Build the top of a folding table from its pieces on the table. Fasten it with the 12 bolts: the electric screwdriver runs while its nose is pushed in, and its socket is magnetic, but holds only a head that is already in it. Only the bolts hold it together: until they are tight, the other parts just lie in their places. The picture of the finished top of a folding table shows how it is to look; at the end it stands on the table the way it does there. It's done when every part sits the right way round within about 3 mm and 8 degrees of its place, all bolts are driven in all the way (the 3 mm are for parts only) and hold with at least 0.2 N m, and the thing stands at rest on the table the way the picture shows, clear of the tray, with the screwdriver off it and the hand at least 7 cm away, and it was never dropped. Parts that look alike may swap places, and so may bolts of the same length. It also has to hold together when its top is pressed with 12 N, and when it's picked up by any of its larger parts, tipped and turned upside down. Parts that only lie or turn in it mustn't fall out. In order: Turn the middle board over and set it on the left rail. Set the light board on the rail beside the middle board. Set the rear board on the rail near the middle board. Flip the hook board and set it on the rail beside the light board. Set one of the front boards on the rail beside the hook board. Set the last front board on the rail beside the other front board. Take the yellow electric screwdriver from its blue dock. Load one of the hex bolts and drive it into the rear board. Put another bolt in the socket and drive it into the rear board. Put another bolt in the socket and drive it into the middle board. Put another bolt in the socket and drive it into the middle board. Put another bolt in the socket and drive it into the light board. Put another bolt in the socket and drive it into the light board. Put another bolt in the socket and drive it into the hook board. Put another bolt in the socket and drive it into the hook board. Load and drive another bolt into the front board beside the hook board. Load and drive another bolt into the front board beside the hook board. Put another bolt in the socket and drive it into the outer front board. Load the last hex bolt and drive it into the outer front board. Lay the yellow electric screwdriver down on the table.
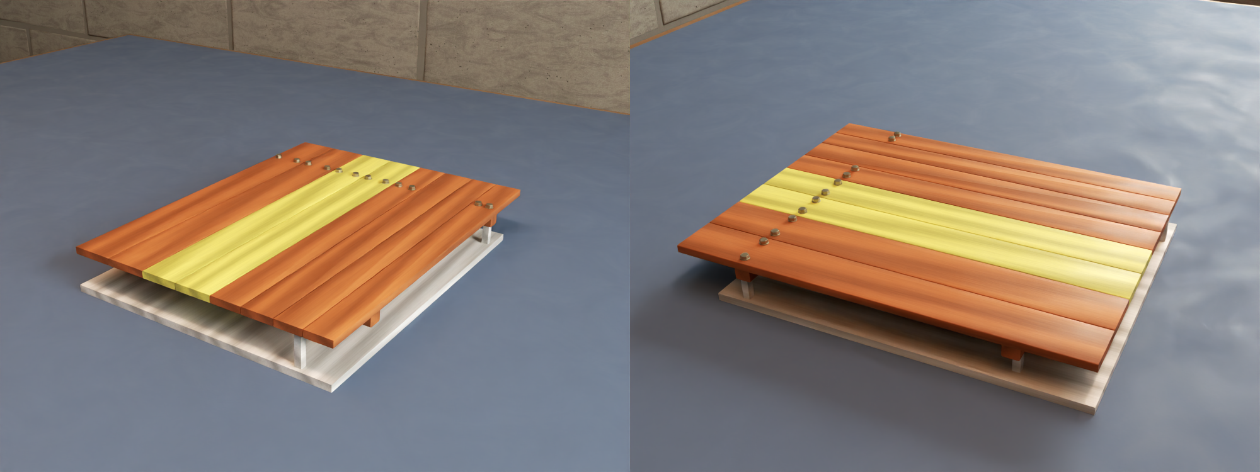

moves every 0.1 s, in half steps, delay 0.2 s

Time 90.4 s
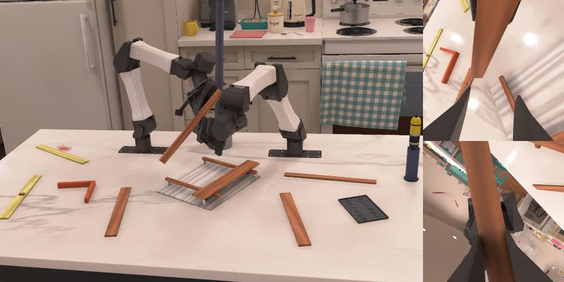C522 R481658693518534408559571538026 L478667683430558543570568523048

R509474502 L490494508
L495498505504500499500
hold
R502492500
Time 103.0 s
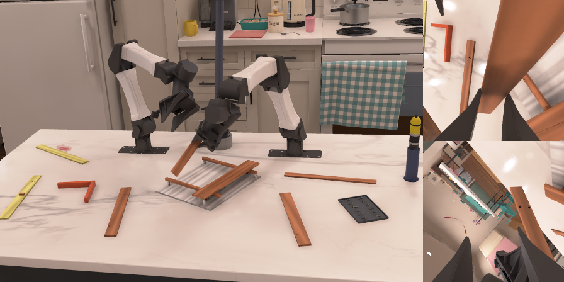C522 R450667689494547412552577537050 L476673675432572512572569496026

R385544518530514516500 L505500456466494493500
R389542526532514514500 L511498457466494493500
R394540531534514513497 L508496461466494493500
R399538534533514511500 L505496466468496493500
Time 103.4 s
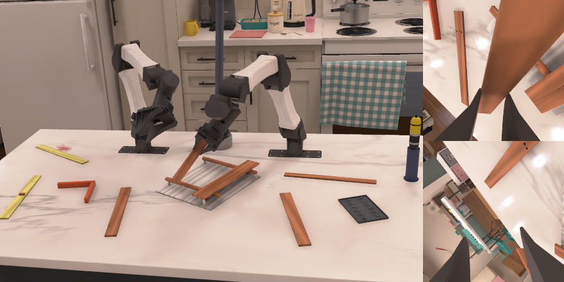C522 R427676690477560424546576546055 L476675666435576493576563484026

R402538539535514511500 L501498475467496491500
R401542544537514509500 L501498484467498489500
R404542549538512506500 L499500494468500486500
R403538555538510504500 L498502500468500484500
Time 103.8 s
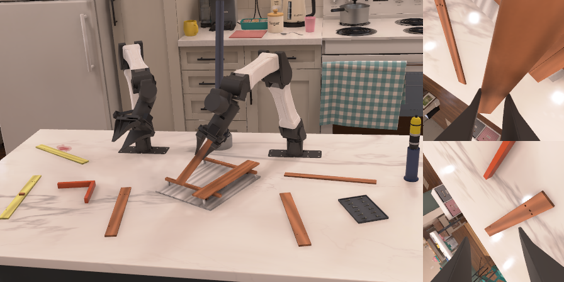C522 R406682696464572441545569557052 L478676659441577474581553474026

R411536562537510502500 L499508513470502484500
R416538567538510498500 L499514523472504483500
R419540572538510496500 L500520531473506481500
R422540576538508494500 L501524535475508479500
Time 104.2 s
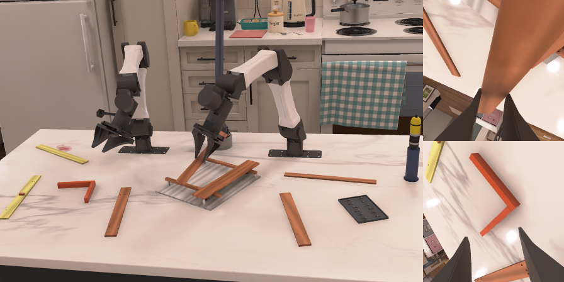C522 R387689706456582464548556568052 L478678660450576459586537465026

R423540582537506490500 L506530538475512479500
R426538585536506488500 L508534539475512479500
R436538591534506487500 L515538540477512480500
R445544598533506483500 L517540541477512480500
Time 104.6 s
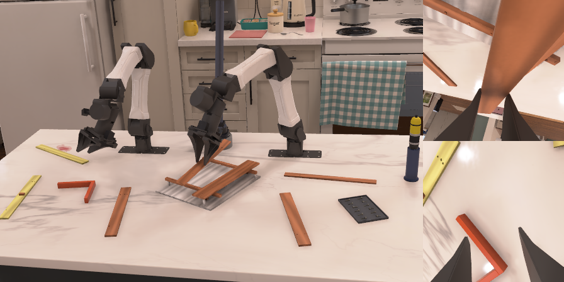C522 R371696720457589488554536576052 L479685667459576449588518456026

R454548600530506479500 L523540540479512480500
R457548597528506478500 L522540538479512480500
R461546596524504477500 L520538528482510483500
R466542591522504477500 L518534517488506490500
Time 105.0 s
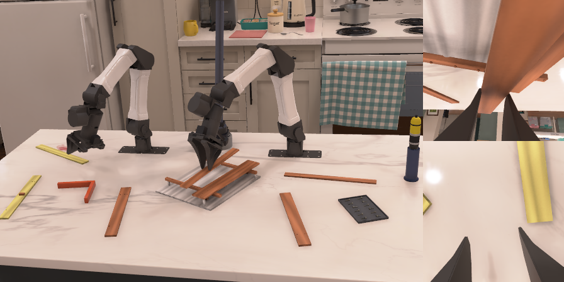C522 R359704739466593511560513579052 L482694675467574442585497448026

R477530572514504481500 L511524504491502496500
R488518548507504486500 L504512499
R492506522503502495500 L500502498
R495502507
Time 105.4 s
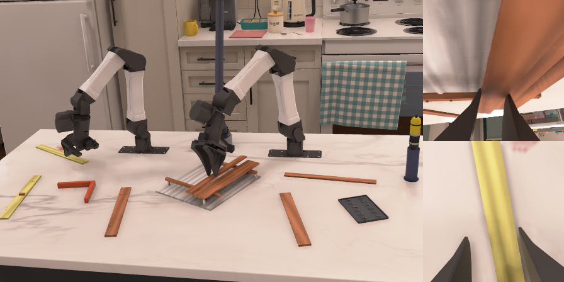C522 R352711756480595526564492577052 L486702680471573438582485445026

R496500501
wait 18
L500500500
L502502500501500504500
L502502500501500506500
